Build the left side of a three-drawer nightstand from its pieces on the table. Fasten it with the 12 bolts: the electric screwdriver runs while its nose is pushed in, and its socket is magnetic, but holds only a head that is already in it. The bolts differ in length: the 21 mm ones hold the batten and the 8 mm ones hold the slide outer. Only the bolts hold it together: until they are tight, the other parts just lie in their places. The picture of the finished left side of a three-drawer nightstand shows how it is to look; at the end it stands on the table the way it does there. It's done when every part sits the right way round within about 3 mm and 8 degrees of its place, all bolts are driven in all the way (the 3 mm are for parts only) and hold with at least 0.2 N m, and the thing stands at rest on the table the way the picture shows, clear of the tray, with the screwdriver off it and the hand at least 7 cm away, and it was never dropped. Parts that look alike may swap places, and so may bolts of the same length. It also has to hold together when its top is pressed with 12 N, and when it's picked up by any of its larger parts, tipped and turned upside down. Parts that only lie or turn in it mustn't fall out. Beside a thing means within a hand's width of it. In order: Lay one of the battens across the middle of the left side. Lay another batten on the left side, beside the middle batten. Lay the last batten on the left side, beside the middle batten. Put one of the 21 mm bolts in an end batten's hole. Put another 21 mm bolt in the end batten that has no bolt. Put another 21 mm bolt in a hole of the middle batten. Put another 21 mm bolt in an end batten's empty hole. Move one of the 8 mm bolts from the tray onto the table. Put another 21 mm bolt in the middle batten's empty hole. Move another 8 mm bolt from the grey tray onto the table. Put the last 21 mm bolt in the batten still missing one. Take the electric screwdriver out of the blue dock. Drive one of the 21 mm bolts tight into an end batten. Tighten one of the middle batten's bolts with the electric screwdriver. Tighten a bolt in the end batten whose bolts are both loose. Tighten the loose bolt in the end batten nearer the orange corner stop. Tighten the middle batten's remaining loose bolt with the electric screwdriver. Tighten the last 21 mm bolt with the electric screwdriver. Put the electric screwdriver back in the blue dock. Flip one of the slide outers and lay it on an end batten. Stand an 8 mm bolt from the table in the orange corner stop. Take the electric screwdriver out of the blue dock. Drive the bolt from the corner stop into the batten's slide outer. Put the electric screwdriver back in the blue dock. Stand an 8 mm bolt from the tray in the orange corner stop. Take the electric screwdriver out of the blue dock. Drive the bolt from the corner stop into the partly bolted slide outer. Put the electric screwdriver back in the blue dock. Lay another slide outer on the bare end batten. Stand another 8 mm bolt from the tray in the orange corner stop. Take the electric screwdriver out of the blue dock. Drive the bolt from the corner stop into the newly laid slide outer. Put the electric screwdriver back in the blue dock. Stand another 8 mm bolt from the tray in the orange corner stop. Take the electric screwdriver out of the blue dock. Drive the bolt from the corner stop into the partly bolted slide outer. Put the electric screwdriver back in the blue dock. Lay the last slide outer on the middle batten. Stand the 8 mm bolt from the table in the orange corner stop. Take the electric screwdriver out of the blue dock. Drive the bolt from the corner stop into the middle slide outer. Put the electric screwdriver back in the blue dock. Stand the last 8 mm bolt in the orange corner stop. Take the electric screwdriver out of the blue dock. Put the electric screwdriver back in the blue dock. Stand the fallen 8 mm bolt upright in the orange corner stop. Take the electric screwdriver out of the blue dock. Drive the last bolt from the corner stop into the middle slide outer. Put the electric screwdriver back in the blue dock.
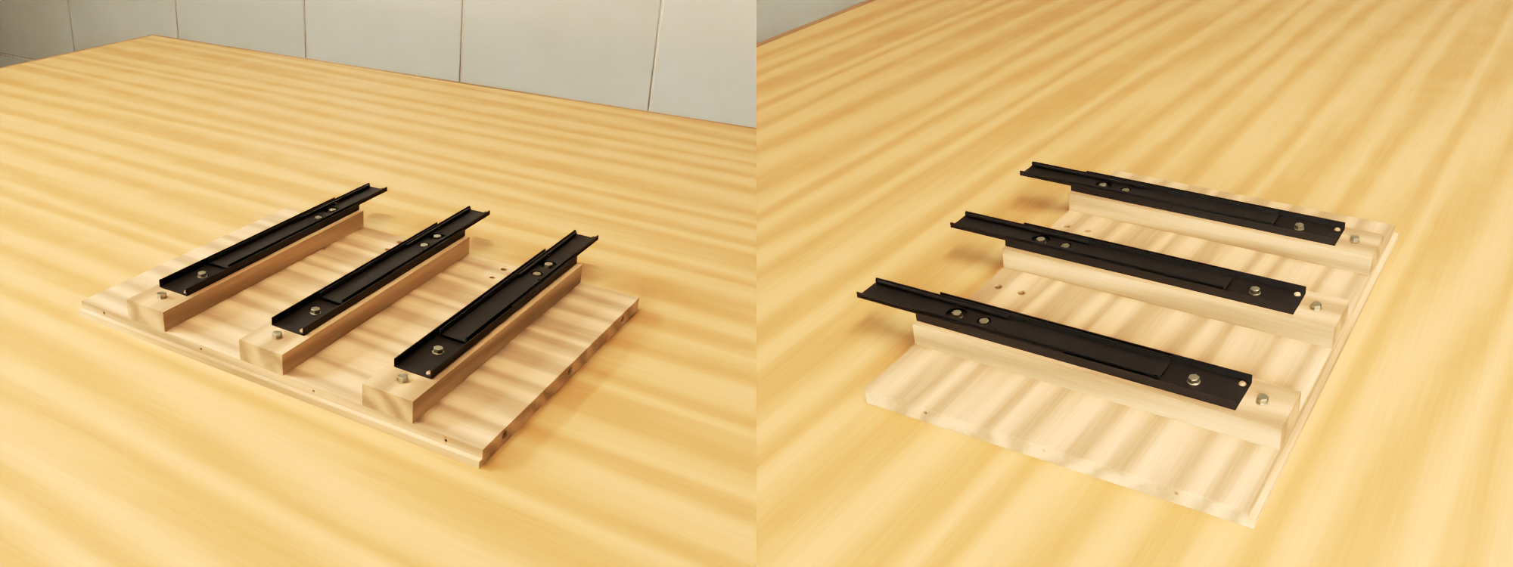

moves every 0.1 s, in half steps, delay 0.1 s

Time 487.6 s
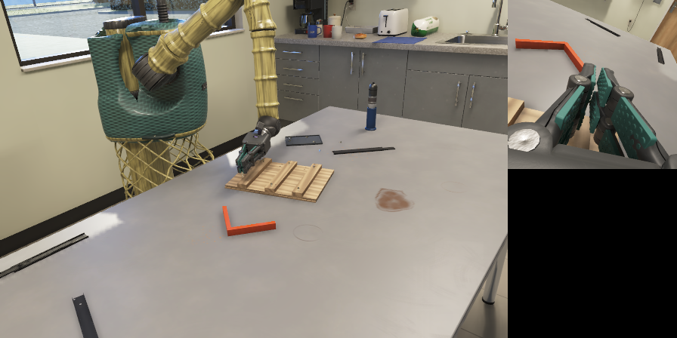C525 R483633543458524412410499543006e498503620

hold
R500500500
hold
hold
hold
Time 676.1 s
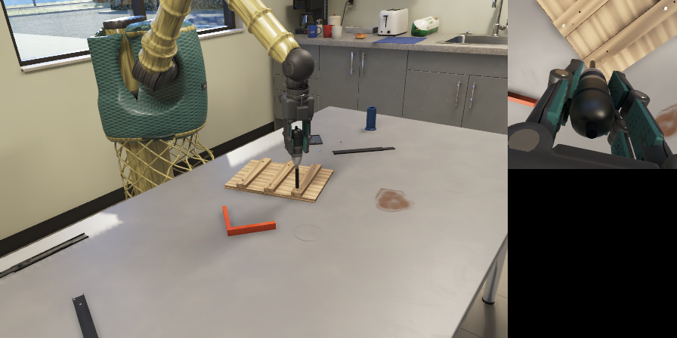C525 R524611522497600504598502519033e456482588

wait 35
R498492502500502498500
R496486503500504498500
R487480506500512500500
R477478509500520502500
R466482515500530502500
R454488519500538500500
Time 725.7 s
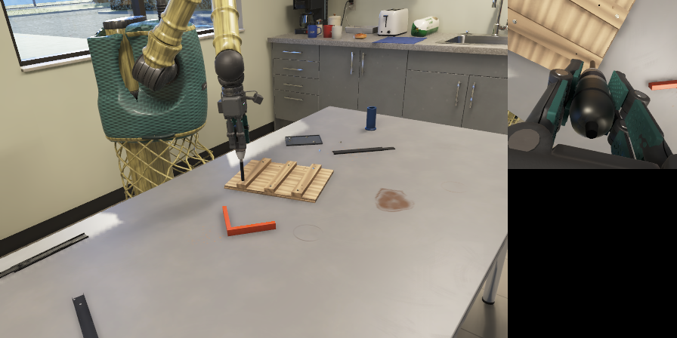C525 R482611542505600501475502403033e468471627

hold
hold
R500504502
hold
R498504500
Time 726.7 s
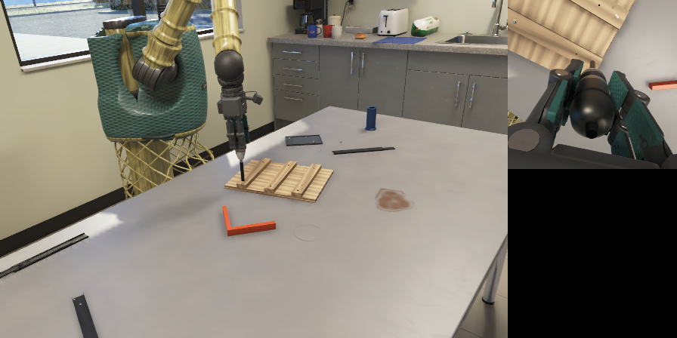C525 R482612542505600501475503403033e468471627

hold
hold
R500506500
hold
hold
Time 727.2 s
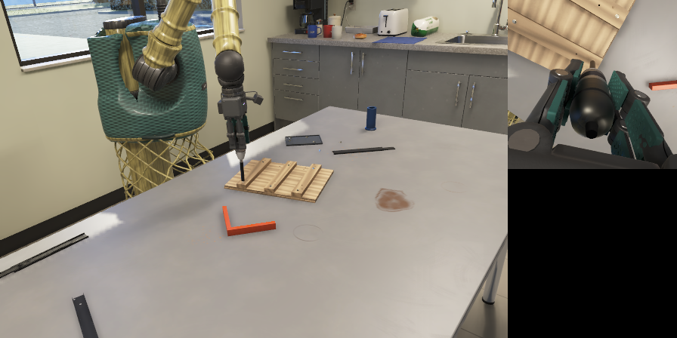C525 R482612542505600502475503403033e468471627

hold
hold
hold
hold
hold
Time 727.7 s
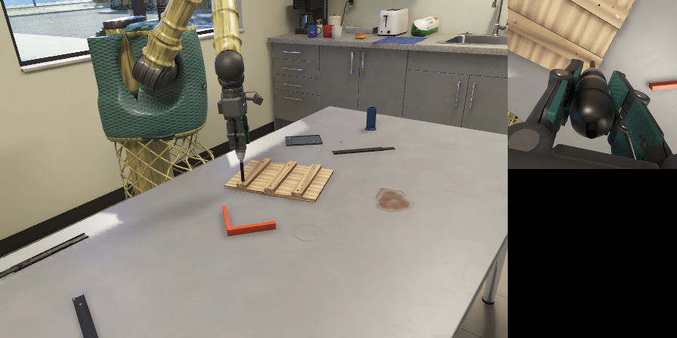C525 R482612542505600502475503403033e468471627

hold
R498506500
hold
hold
R498506500
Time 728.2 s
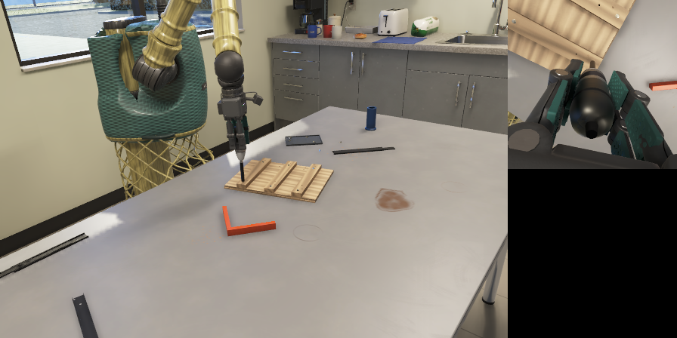C525 R482612542505600502475503403033e468471626

hold
R498506502
hold
R500506500
hold
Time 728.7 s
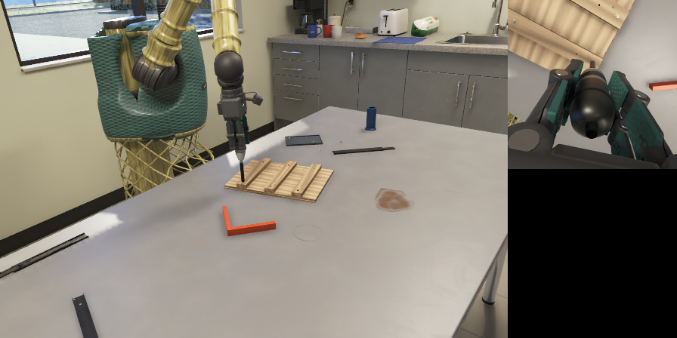C525 R482612542505600501475503403033e468471626

hold
hold
hold
R498506502
hold
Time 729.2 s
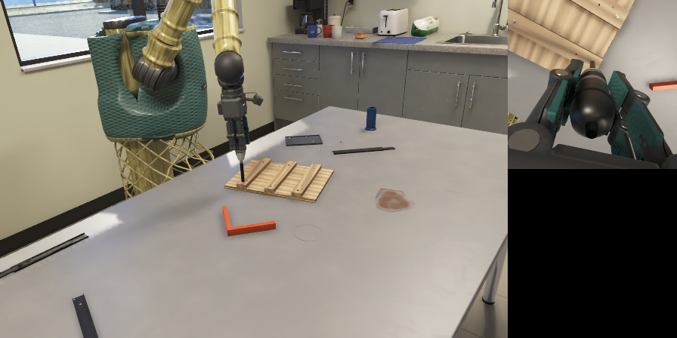C525 R482613542505600502475503403033e468471626

hold
R498506500
hold
hold
hold
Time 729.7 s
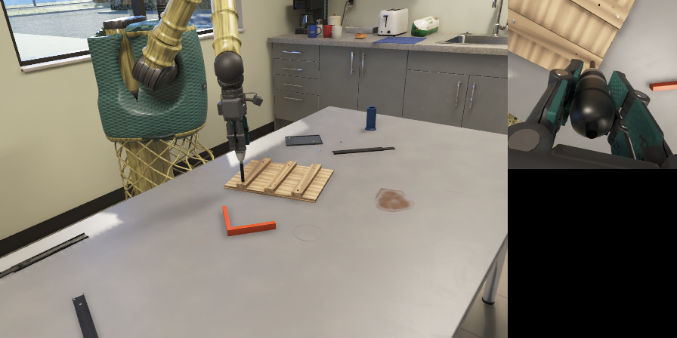C525 R481613542505600502475503403033e468471626

R500504502
hold
R500506502
hold
hold
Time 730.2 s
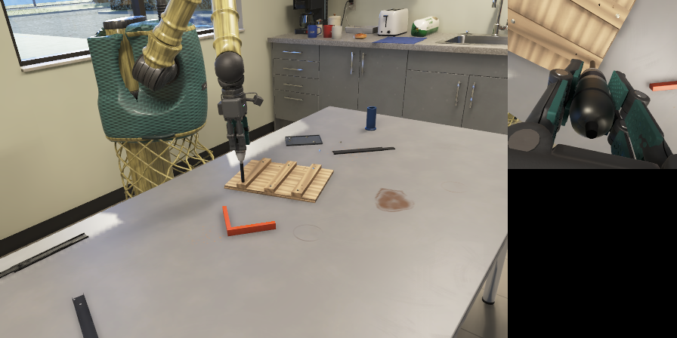C525 R482613542505600501475502403033e468471626

R500504500
hold
hold
hold
hold
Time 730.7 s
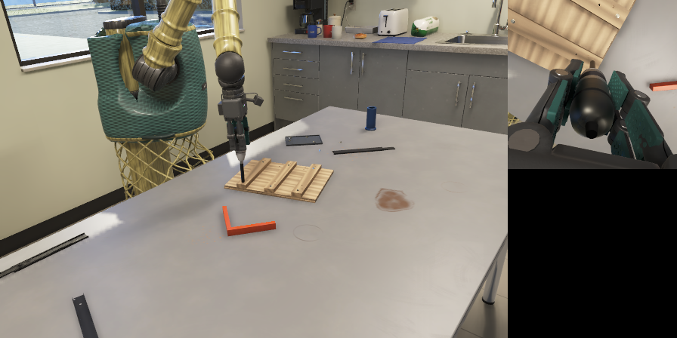C525 R482613542505600502475503403033e468471626

R500506500
hold
hold
hold
hold
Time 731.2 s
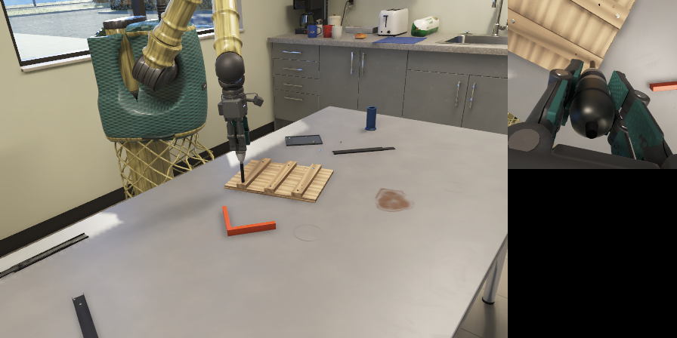C525 R482613542504600502475503403033e469471626

hold
hold
hold
hold
hold
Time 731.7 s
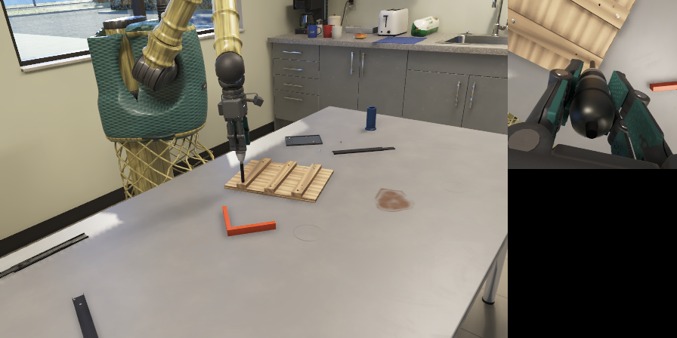C525 R482613542504600502475503403033e469471626

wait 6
R500502500500498500500
R500500500500494500500
R500498500500494500500
R498498500
R498494500
R498490502
